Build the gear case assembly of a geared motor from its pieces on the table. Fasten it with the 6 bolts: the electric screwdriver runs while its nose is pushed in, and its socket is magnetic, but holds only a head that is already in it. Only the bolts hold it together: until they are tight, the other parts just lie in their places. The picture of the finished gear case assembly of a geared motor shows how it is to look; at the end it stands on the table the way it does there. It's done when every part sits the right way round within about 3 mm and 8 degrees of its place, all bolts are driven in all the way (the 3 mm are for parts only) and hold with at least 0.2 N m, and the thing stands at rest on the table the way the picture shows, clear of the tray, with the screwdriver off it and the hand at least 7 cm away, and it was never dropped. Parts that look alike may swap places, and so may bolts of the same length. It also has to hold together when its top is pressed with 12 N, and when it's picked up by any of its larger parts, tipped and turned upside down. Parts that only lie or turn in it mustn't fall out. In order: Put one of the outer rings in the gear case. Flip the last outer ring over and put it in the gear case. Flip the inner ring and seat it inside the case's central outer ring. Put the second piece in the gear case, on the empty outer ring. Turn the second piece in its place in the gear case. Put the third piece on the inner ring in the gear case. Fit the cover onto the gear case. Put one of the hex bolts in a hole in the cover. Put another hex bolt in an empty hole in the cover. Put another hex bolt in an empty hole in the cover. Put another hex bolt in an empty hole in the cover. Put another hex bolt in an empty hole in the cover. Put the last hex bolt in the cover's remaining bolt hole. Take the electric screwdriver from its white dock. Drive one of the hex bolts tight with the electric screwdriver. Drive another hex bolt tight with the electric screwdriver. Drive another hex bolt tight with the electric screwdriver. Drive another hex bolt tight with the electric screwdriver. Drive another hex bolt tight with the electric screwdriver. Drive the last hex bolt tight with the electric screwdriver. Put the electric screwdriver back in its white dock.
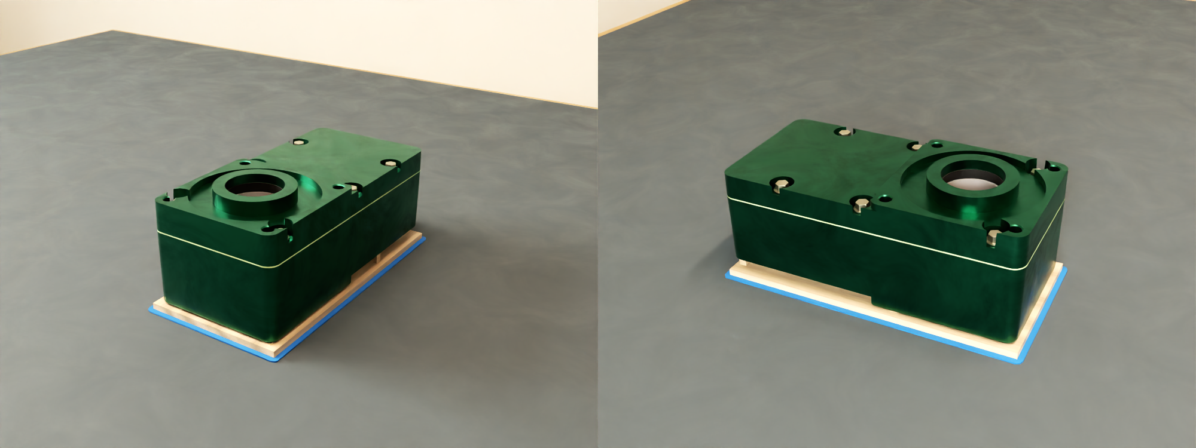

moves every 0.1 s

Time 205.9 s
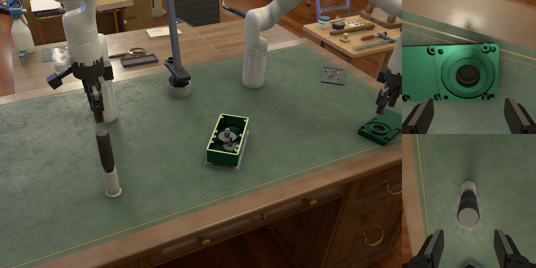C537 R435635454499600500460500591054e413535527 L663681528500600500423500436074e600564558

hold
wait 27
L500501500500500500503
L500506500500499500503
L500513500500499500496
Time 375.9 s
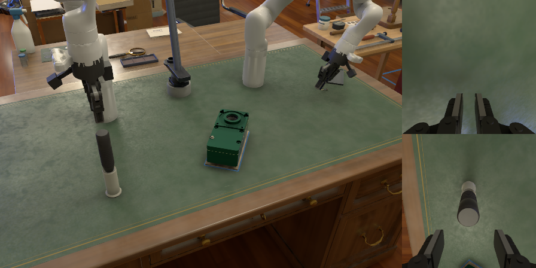C537 R435635454499600500460500591054e413535527 L623691589460591492433465435003e614552590

L520499521513475493500
L521500524515472493507
L522500525515470492500e490499488
L521500525514470491504
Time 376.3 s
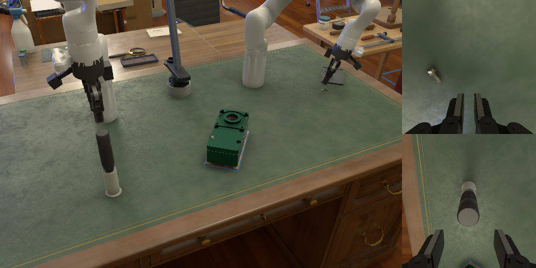C537 R435635454499600499460500591054e413535527 L632691600473596497464487408015e610551587

L519499522511473492500
L517499518509478493500
L513500513506485494500
L508500508504491496500
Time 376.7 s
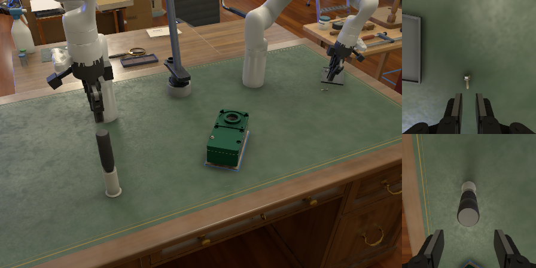C537 R435635454499600499460500591054e413535527 L638691607482598501492499400014e608551585

L504500504502496498500
hold
hold
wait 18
L500501500
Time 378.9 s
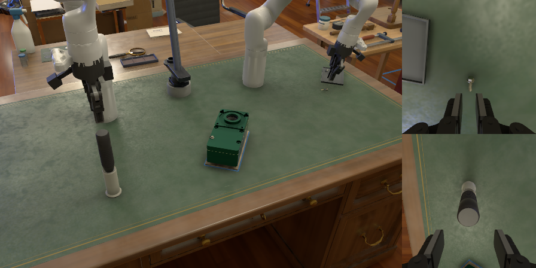C537 R435635454499600500460500591054e413535527 L639691607483599502494501400014e608551584

L501506500
L503512500
L504521499500500501500
L505525498
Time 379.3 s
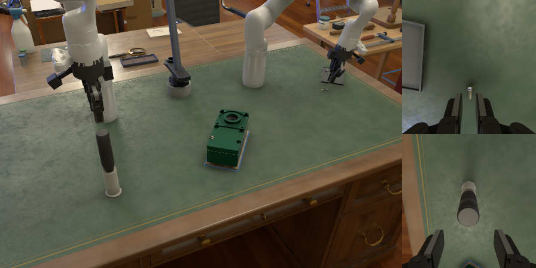C537 R435635454499600500460500591054e413535527 L640696607483599502494501400014e612554583

L503523499
L503516500
L500510501
L500505500
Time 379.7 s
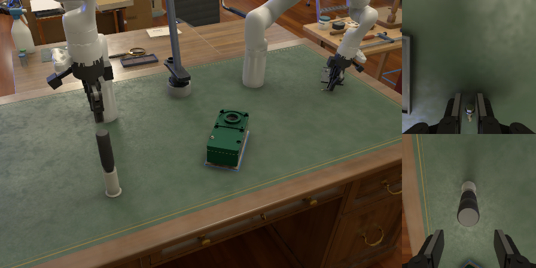C537 R435635454499600500460500591054e413535527 L641704607482598502494501400014e619559582

L500502500
L500502500
L500501501500500500485
hold
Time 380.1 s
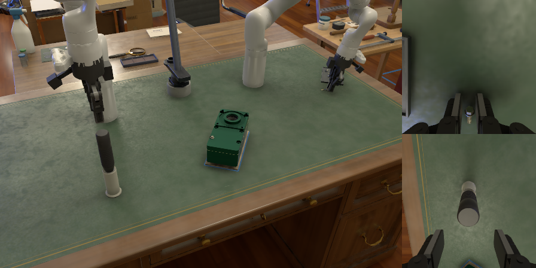C537 R435635454499600500460500591054e413535527 L641704607482598501494500400015e619559582

hold
L500501500
hold
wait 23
L499496500e496499497
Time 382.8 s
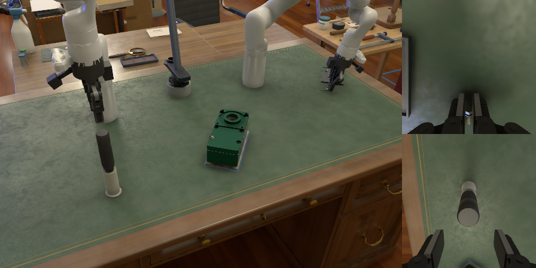C537 R435635454499600500460500591054e413535527 L641704607482598502494500400007e619559582

L499490499500501500500
L493484489498506502500
L486482478496512505500
L477486465494519507500
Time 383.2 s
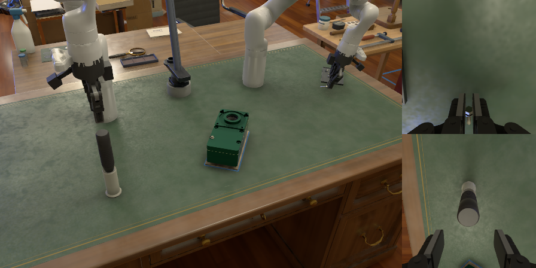C537 R435635454499600500460500591054e413535527 L638699602480598500485497401007e614556582

L471491456492523509500
L466495452490525510500
L464495453488525510500
L462495455487525509500e494498496
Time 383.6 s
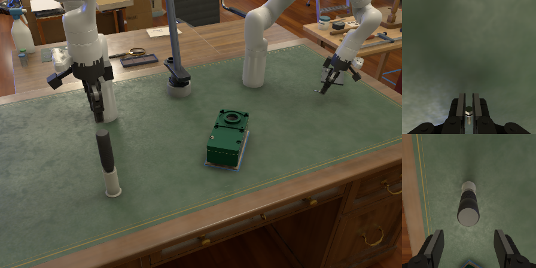C537 R435635454499600500460500591054e413535527 L625696583466594497453481414007e609554580

L462493456486525508500
L461493457485524509500
L462493457484524509500
L462493457484523508500
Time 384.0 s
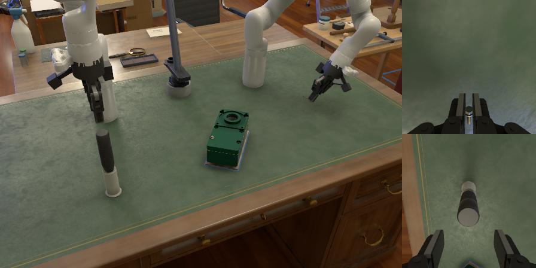C537 R435635454499600500460500591054e413535527 L608693565454588493430458442007e607554578

L462491457483523508500
L462490458481522508500
L461488459480522508500e504505495
L461487458479521507500
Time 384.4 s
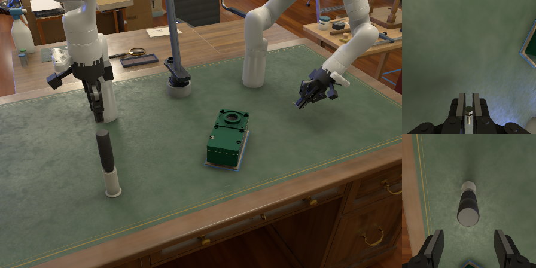C537 R435635454499600500460500591054e413535527 L592689547441580489422440481007e608555576

L460486457479521507500
L460487459478521508500
L460488460476520508500
L460488461475519507500
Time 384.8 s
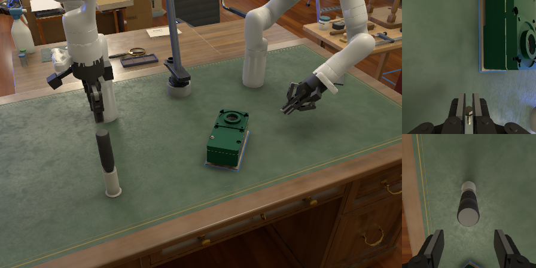C537 R435635454499600500460500591054e413535527 L575683529430569485429434526007e611559573

L460487461474518506500
L461487462473518506500
L462488464473517507500
L463488465472515506500e513521486
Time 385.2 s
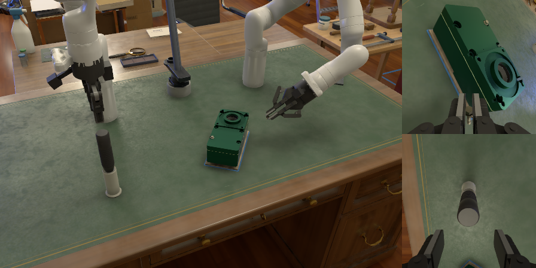C537 R435635454499600500460500591054e413535527 L558677513420557482448447566007e616565569

L463490465472514506500
L463491467472513505500
L465492469472511505500
L469492472474509505500
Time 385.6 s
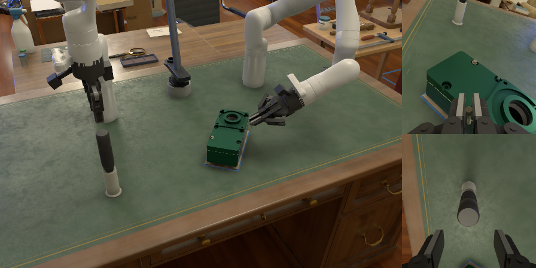C537 R435635454499600500460500591054e413535527 L542673499412542479467476591007e620576562

L475495476478507504500
L483496482484505503500
L490498488490503502500
L496499493495501501500
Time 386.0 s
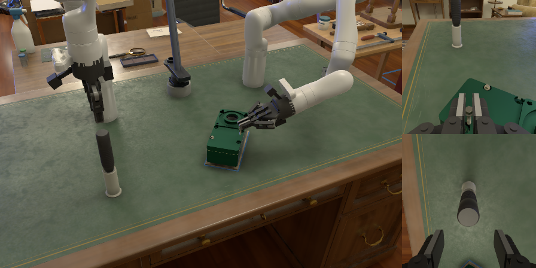C537 R435635454499600500460500591054e413535527 L534671491408533478476499597007e623584557

L499501498498500500500
hold
hold
hold
